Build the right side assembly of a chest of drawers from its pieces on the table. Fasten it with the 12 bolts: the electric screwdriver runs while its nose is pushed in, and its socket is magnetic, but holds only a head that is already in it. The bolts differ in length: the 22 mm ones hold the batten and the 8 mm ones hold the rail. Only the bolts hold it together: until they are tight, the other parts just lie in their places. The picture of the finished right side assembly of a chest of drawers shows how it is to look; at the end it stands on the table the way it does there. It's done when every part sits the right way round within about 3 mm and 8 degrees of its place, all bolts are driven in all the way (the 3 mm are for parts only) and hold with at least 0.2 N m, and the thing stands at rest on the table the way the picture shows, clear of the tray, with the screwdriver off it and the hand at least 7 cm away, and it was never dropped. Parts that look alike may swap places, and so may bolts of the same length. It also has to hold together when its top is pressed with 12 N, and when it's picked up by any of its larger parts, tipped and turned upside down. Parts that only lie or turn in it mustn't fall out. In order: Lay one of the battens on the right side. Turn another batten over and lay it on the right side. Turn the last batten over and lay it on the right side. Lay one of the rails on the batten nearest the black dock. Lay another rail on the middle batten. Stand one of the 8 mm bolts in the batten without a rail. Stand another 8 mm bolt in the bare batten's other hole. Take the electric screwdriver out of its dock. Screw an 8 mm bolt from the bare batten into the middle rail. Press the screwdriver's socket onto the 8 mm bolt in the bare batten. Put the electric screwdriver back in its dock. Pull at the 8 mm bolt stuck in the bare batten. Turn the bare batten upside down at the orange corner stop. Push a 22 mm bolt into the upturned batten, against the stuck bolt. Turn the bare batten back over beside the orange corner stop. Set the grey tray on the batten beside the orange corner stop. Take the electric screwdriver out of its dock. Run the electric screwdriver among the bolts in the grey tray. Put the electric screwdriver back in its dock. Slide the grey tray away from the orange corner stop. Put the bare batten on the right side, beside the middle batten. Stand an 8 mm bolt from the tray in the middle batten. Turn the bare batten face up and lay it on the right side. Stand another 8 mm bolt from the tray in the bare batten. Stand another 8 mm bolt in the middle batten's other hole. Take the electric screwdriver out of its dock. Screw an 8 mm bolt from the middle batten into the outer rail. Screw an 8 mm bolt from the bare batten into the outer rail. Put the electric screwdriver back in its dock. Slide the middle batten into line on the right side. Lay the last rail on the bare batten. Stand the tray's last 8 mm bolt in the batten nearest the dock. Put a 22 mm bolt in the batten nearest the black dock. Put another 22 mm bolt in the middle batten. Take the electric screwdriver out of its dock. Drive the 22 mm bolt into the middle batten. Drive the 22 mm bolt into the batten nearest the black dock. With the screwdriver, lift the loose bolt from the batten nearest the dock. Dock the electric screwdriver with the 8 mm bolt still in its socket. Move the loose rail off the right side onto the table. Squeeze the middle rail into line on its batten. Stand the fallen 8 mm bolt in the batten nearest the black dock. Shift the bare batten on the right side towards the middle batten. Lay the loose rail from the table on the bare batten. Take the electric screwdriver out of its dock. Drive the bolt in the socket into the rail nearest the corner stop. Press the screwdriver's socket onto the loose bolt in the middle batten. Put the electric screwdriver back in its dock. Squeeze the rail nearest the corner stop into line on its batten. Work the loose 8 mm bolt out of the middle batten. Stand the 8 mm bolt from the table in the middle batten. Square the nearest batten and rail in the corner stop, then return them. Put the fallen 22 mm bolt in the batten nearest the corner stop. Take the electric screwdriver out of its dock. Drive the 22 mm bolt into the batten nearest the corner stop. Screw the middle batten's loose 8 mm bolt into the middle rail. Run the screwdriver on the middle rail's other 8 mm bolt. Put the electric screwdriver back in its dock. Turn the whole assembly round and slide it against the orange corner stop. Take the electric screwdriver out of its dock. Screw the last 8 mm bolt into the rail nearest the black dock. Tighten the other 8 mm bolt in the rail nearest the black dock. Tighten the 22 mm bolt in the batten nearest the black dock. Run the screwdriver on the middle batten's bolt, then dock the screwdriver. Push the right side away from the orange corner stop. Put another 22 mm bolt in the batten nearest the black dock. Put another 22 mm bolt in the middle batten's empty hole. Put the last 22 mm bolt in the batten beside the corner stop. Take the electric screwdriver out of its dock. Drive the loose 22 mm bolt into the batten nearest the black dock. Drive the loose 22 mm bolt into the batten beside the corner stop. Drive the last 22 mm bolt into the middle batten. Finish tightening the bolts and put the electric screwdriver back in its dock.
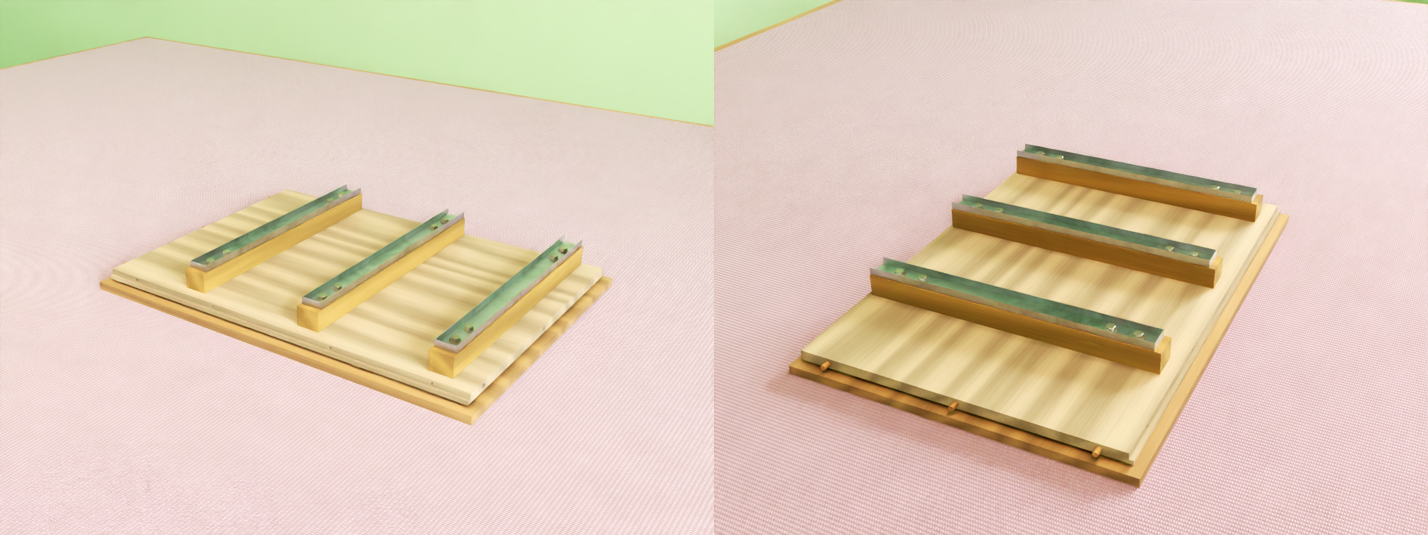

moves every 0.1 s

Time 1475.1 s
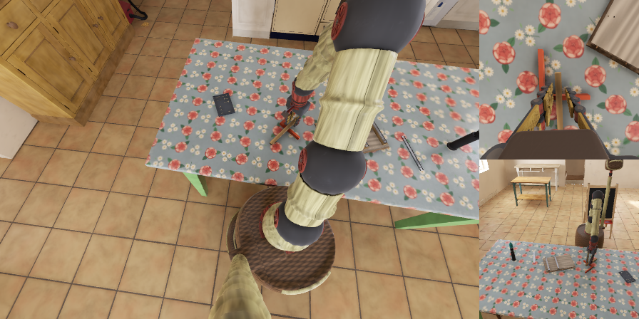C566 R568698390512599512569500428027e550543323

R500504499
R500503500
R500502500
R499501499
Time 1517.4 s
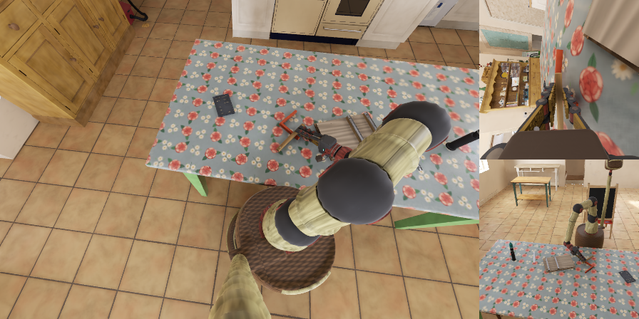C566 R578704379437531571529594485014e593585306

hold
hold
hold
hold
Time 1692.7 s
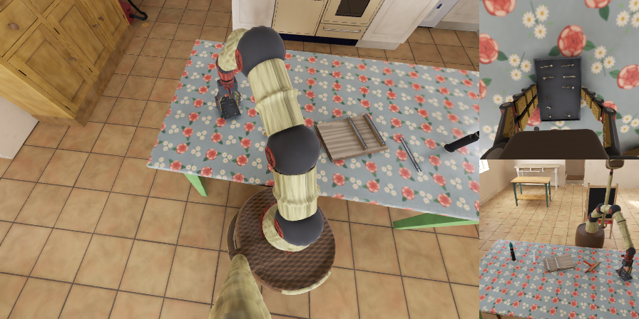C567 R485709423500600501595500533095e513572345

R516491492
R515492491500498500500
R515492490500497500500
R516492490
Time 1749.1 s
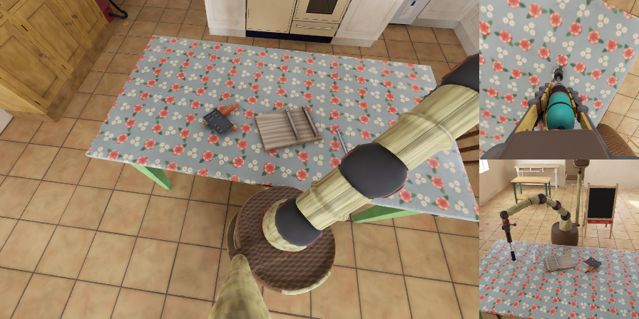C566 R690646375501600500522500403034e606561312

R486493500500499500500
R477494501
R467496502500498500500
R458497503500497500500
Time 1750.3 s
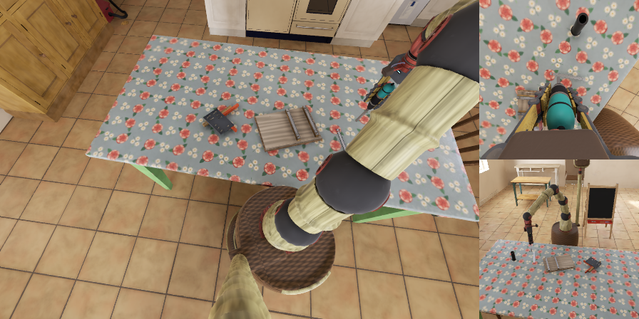C566 R634649380500600499534499406034e575540305

R446500505500496501500
R446500504500496501500
R446501504500497502500
R446501504500497502500
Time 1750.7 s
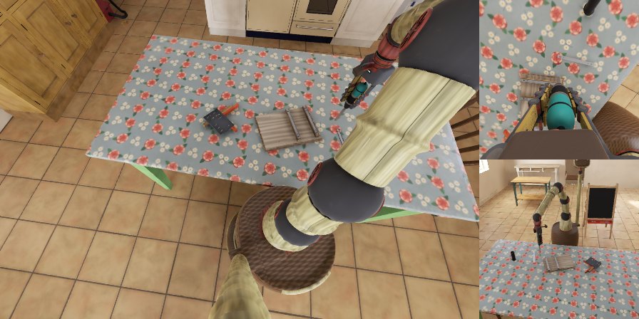C566 R614650382500600499538499408034e564536302

R447501505500497501500
R447501504500496501500
R447501503500496501500
R448501504500497501500
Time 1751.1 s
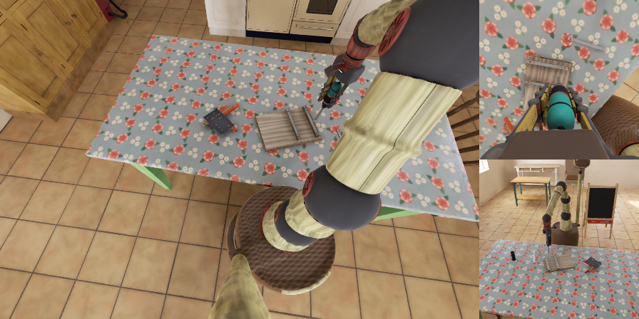C566 R588652384500600499544499410034e556534299

R447500504500497502500
R446500504500497502500
R446501503500497501500
R446502503500496501500
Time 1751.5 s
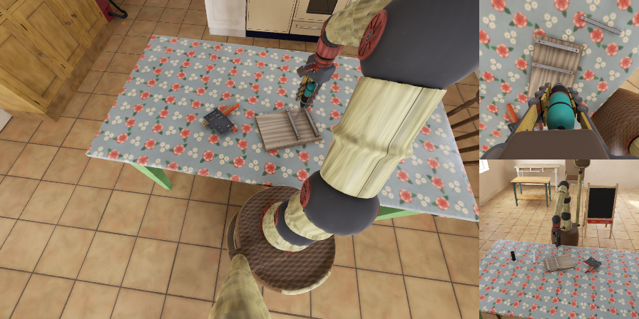C566 R566653386499600498548499412034e549533298

R445501504500496501500
R445500505499497501500
R444500505499497502500
R444502504500497502500
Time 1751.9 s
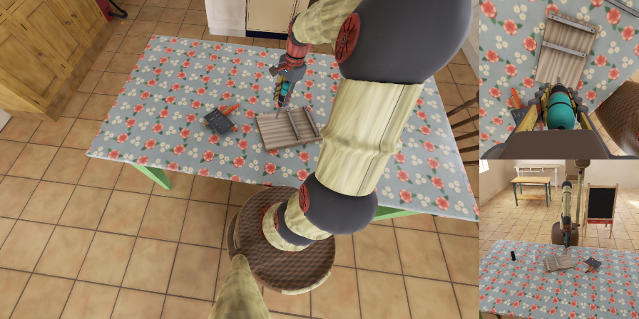C566 R542655388498600497552498415034e543533300

R445503503500497501500
R446502503500496501500
R447502505500496502500
R448502506500497502500
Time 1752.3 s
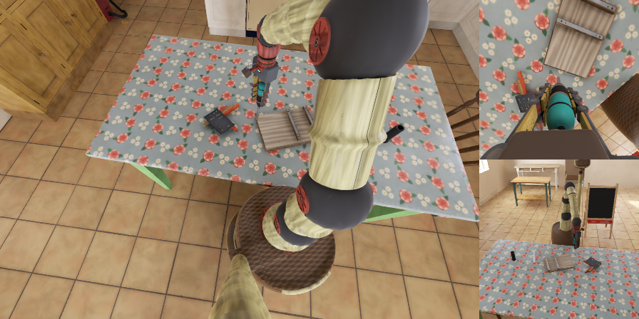C566 R519657390498600496557498418034e536535303

R448501507500497502500
R447501508500497501500
R447501508500497501500
R447502507500496501500
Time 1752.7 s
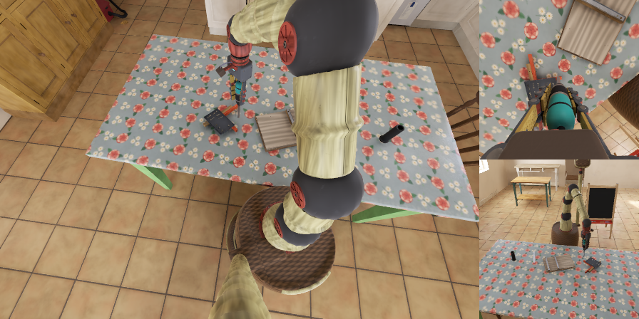C566 R497659393498600495561498420034e528538308

R447503506500496502500
R446503505500497502500
R447502504500497501500
R448501504500497501500
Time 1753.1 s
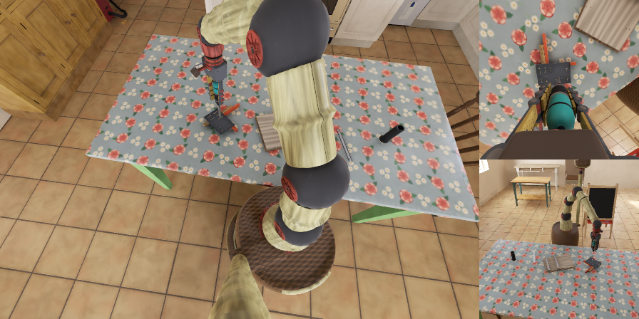C566 R474661394498600495565498424034e518542314

R454502504500497502500
R462506504500497502500
R475510503
R486514503
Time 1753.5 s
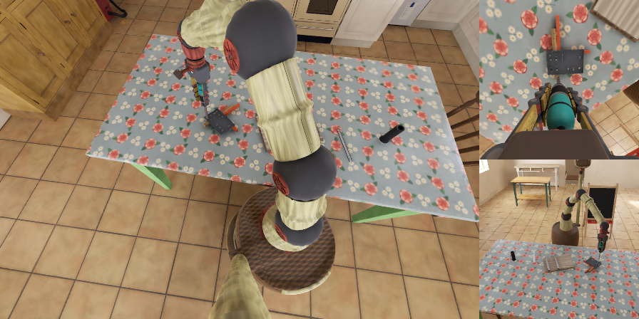C566 R459665396497600494567498426034e510548319

R495515502
R500514500
R501510499
R501505500
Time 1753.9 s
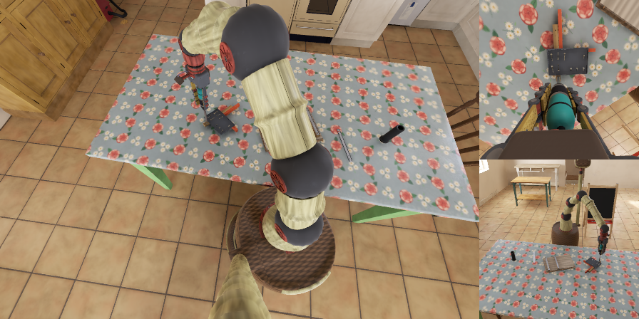C566 R458672396496600494567499426034e508551321

R501501500
R502500499
hold
hold
hold
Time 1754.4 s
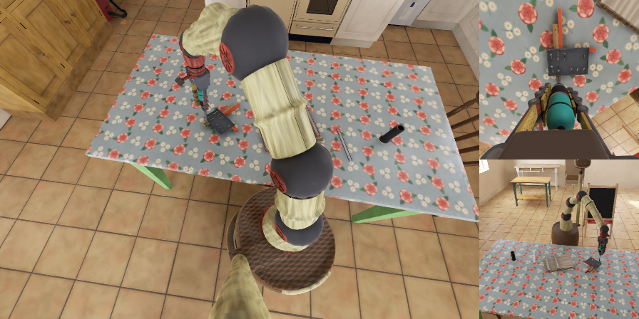C566 R458673396496600494567499426034e507551321

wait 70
R502497499
R503496499
R504496499
R504497499
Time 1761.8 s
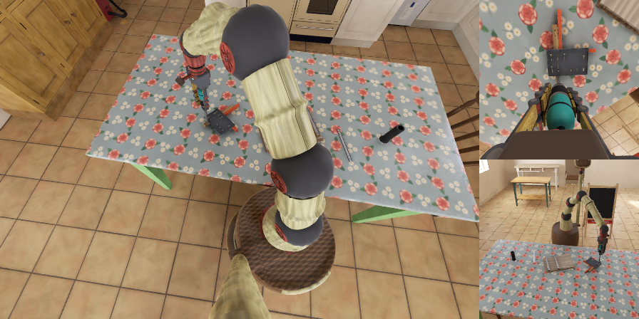C566 R459672396496600494567499426034e508551321

R504497499
R503497500
hold
hold
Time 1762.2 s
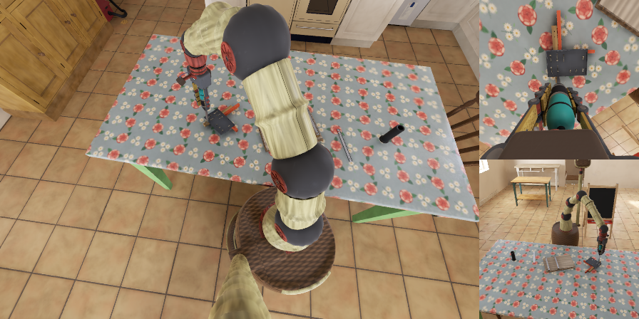C566 R459672396496600494567499426034e508551321

hold
R502497499
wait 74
R501497499
R500498499
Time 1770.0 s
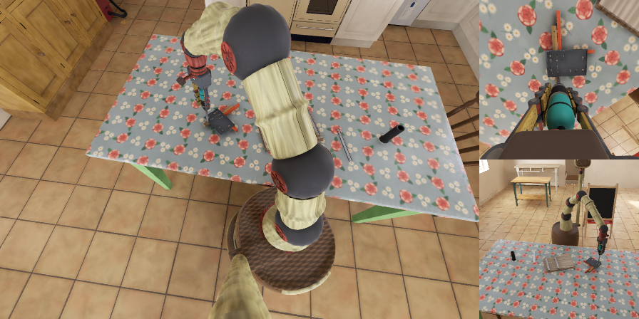C566 R460672396496600494567499426034e508551321

R500498499501499499500
R500498498
R500498498501500499500
hold
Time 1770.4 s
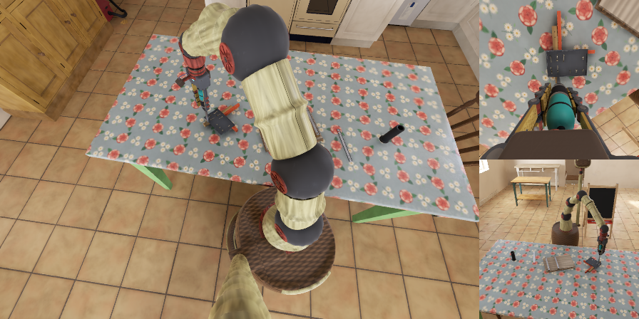C566 R459673396498600496567498426034e508551321

hold
R501497499
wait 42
R501497499
R500498498
R499499497
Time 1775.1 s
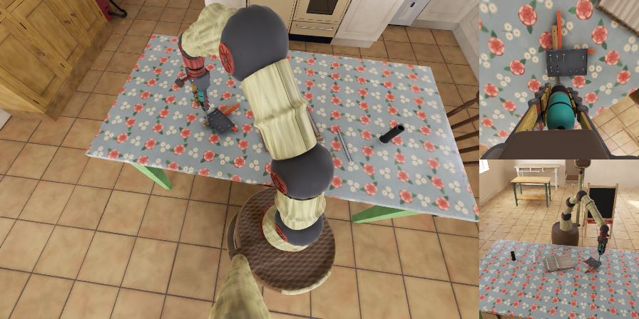C566 R459673395497600496567498426034e507551321

R499499497
R499499497
R500500498
R500500499
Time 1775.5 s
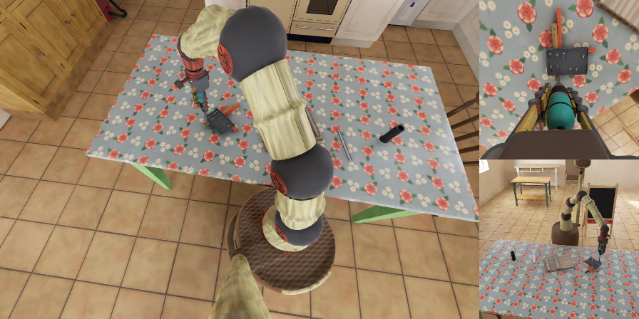C566 R458674395498600496567498426034e507551321

R501500499
R501500499
R501500499
R501497499
hold
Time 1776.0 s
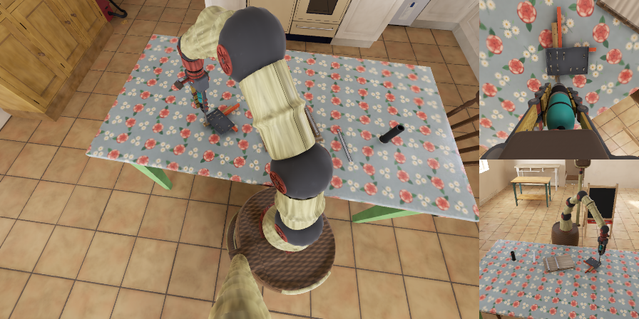C566 R457674395498600496567498426034e506551321

hold
hold
hold
hold
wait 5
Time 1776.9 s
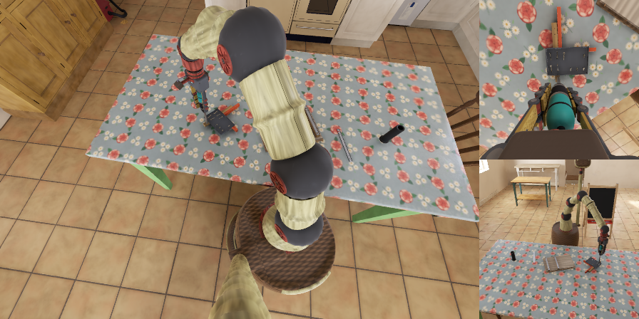C566 R458674395498600496567498426034e507551321

hold
hold
hold
hold
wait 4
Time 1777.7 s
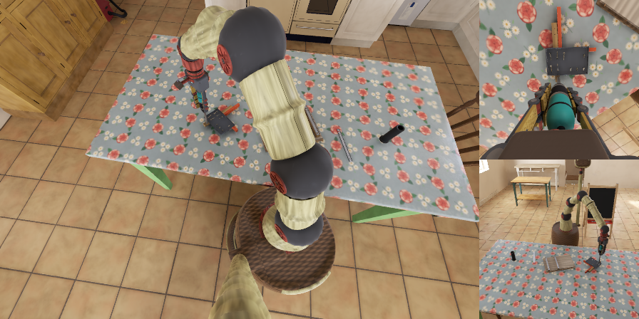C566 R458674395498600496567498426034e507551321

hold
hold
hold
hold
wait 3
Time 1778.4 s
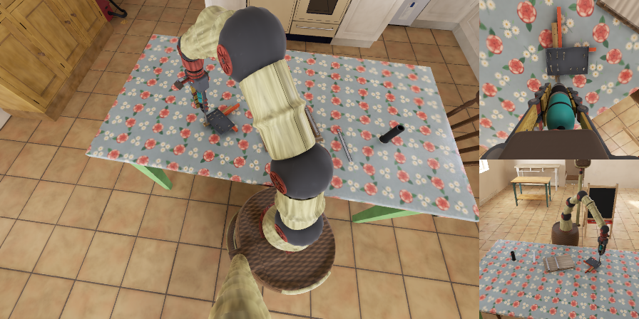C566 R458674395498600496567498426034e507551321

hold
R502499500
R502501499
R502503499
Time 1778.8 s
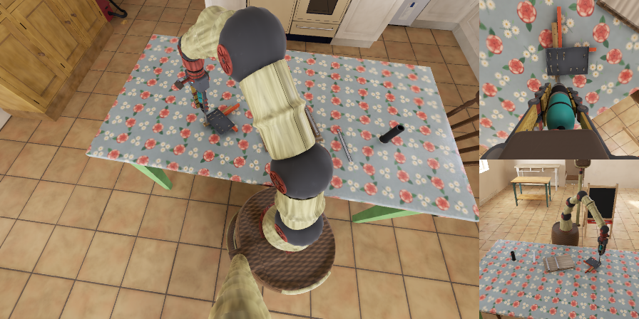C566 R458675395497600496567499426034e506551321

R501504498
hold
hold
R502502499
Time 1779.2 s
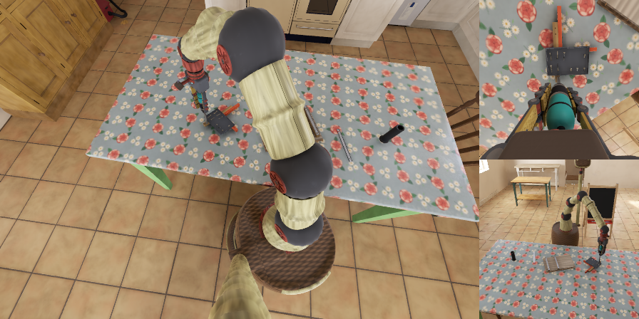C566 R457675395497600496568499426034e506552321

R502502499
hold
R502502498
R502503498
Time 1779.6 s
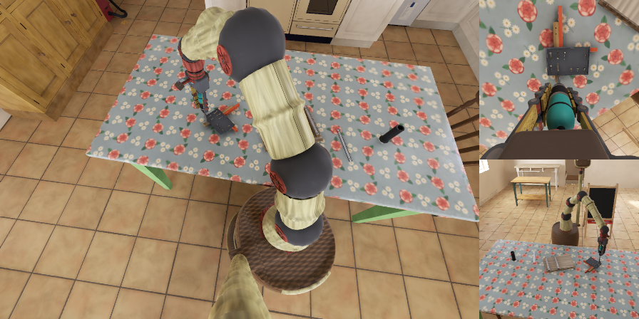C566 R457675395497600496568499427034e506552322

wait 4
R502503498
hold
hold
hold
R502503499
hold
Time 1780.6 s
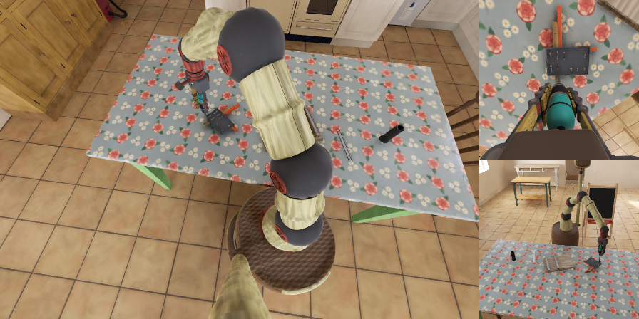C566 R457676395497600496567499426034e506552322

hold
R502503498
hold
hold
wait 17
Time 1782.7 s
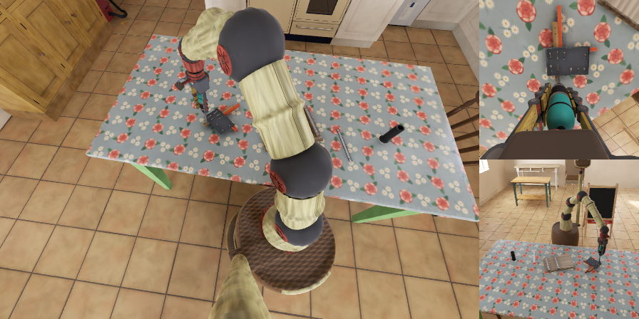C566 R457676395497600496567499426034e506552322

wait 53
R501502498
R502500498
R502498498
hold
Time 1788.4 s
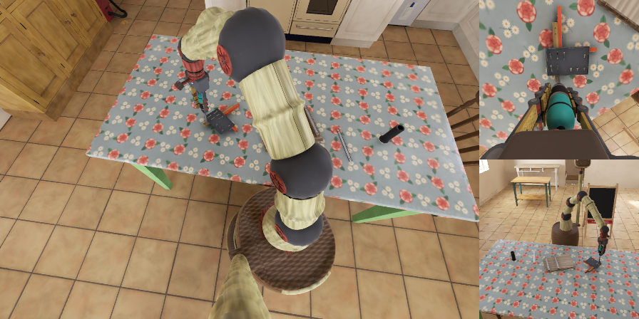C566 R457675395497600496567499426034e506552321

hold
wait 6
R502502498
hold
R501503498
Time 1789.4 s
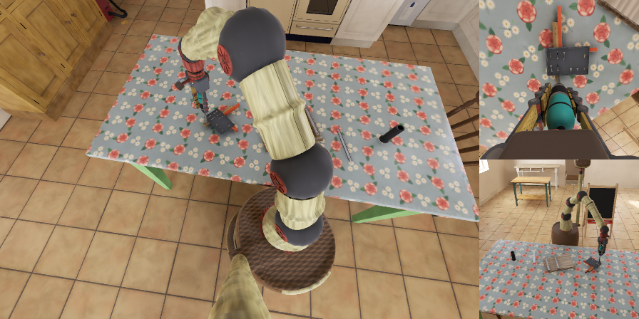C566 R458675395497600496567499426034e506551321

hold
hold
R502502498
R502503498
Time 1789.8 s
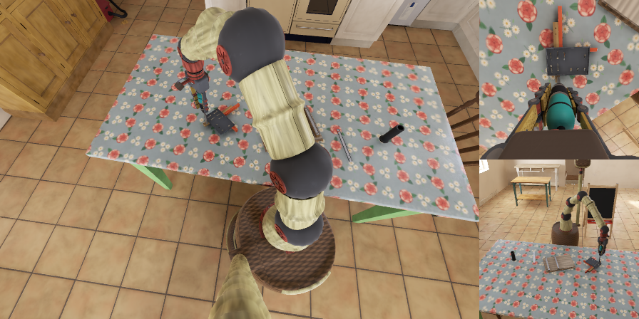C566 R457676395497600496568499426034e506552321

hold
hold
R502503498
hold
hold
R502503498
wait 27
R502501498
R502499498
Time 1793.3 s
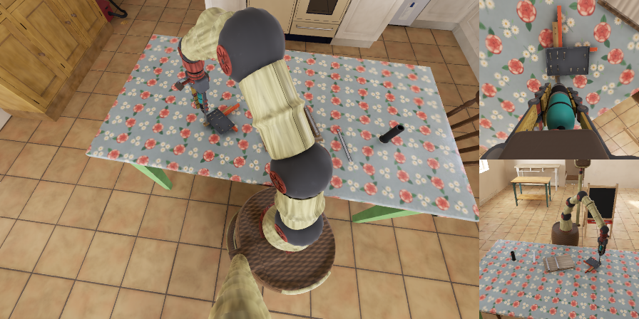C566 R457676395497600496567499426034e506552322

R502499498
hold
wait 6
R501502498
hold
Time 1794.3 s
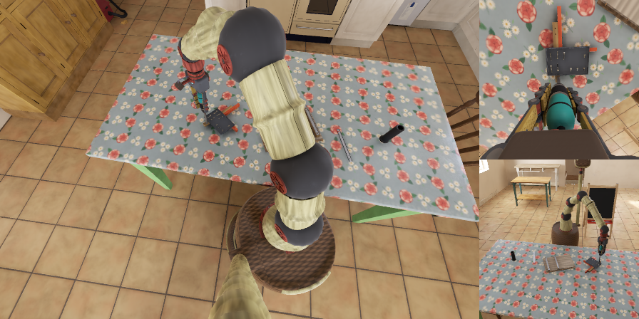C566 R457675395497600496567499426034e506551321

R501503498
hold
hold
R502503498
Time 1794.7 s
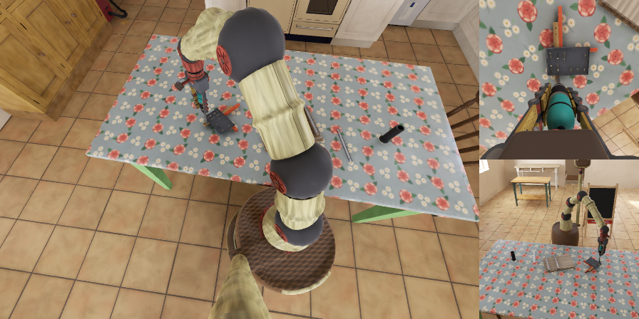C566 R457676395497600496568499427034e506552321

hold
hold
hold
hold
R502503498
hold
hold
hold
hold
hold
hold
R502503498
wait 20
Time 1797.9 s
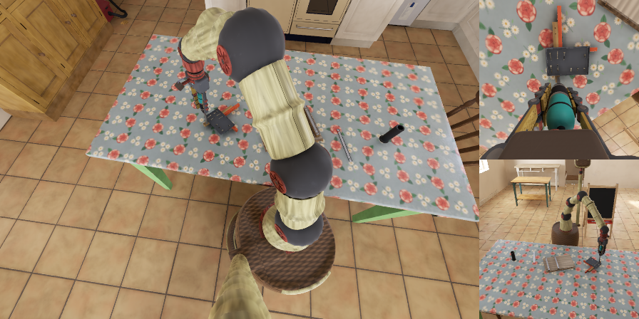C566 R457676395497600496567499426034e506552322

hold
R501502498
R501499498
R501498498
R502499498
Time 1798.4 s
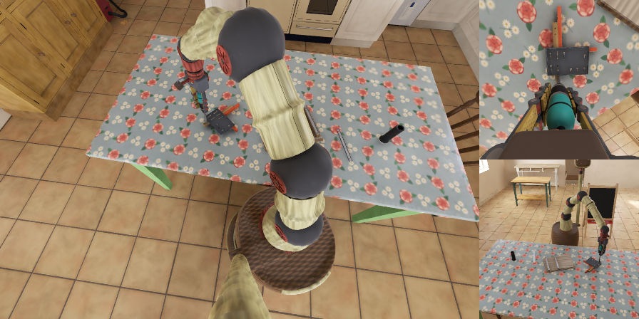C566 R457675395498600496567499426034e506552321

hold
hold
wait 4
R501501498
R501502498
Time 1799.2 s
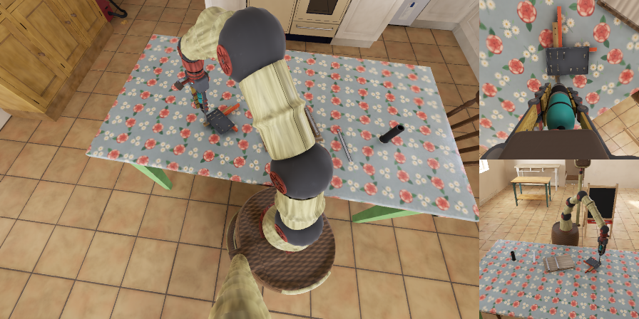C566 R457675395497600496567499426034e506551321

R501503498
hold
hold
R502503498
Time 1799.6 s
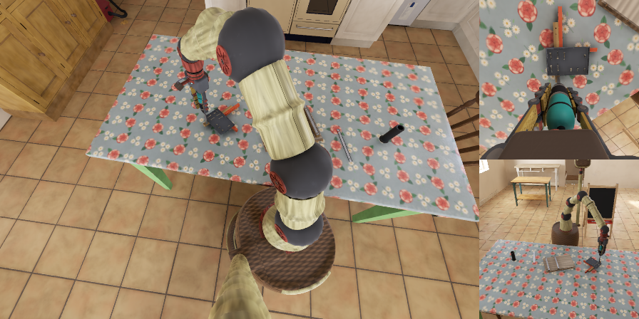C566 R457676395498600496568499427034e506552321

hold
hold
hold
R502503498
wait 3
R501503498
hold
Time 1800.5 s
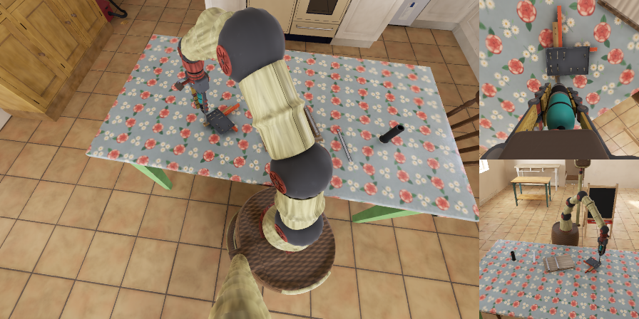C566 R457676395497600496567499426034e506552322

hold
R502503498
hold
hold
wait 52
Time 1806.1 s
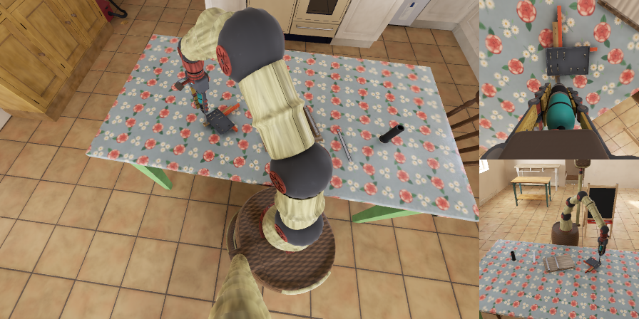C566 R457676395497600496567499426034e506552322

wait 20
R502502498
R502499498
R502498498
hold
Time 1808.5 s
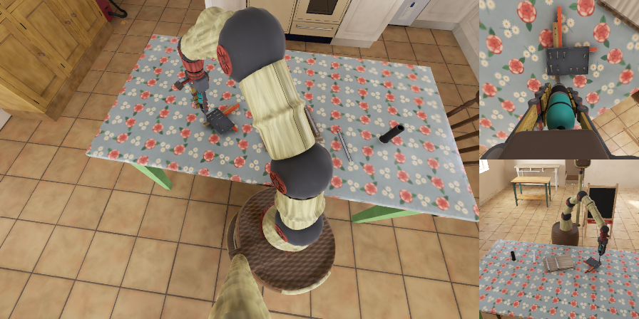C566 R457675395497600496567499426034e506551321

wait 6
R502500498500499500500
R502499498500496500500
R502499498500493500500
R501498498
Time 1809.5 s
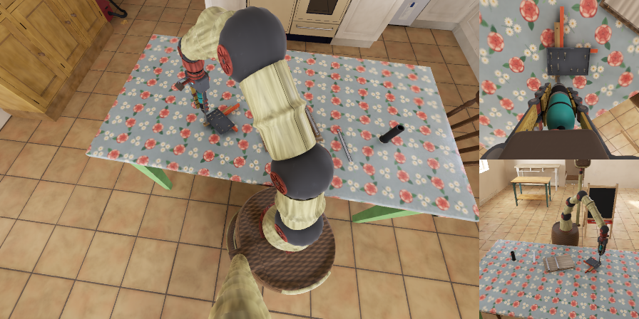C566 R458675395497600496571500430034e507551321

R501496498
R501495498
R502494499
R502492500
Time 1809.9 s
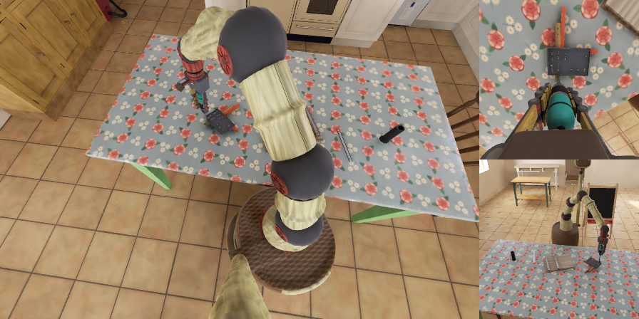C566 R458675394498600497572499431034e507551320

R502491500
R502493501
R503495502
R504496503
